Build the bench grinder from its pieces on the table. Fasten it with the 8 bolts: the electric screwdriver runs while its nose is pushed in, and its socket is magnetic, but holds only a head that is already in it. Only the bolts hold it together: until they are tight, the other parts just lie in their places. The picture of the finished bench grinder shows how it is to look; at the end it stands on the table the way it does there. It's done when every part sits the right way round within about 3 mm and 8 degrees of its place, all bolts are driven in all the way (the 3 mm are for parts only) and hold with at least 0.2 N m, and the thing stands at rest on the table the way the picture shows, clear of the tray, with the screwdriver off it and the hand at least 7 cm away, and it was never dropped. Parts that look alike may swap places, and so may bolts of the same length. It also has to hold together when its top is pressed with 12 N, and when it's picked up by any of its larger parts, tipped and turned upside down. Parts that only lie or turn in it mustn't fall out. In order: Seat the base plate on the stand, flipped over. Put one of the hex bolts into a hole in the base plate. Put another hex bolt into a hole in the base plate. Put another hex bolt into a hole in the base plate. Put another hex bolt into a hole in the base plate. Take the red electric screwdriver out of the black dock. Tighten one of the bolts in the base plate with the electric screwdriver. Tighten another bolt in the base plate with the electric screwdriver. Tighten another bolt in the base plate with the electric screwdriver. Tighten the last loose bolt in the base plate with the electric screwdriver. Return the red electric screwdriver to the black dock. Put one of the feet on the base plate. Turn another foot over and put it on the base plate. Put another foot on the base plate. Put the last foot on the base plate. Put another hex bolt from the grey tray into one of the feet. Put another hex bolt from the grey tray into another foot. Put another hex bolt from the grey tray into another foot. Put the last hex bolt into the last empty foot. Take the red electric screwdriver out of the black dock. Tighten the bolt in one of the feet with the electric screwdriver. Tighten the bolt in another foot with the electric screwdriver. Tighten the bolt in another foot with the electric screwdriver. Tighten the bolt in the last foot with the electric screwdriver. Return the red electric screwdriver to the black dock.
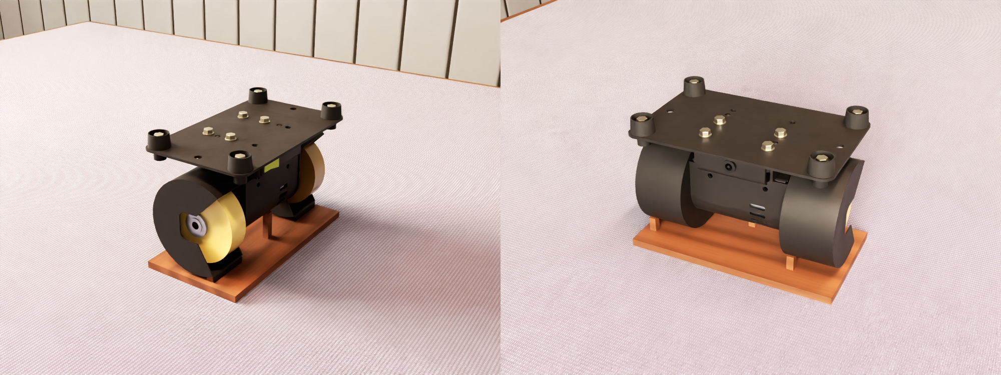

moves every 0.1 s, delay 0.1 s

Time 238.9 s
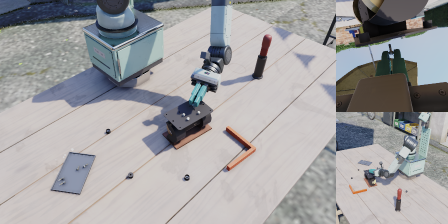C545 R519667428455525414589500454008e536581517

hold
hold
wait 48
R501501501497500502500
R501501502494500504500
R501502502489500506500
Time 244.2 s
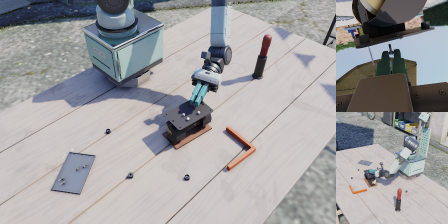C545 R519667428455521413589500454008e536585519

R502502502485500508500
R502502503486500507500
R501502503490500505500
R501501501495499503500
hold
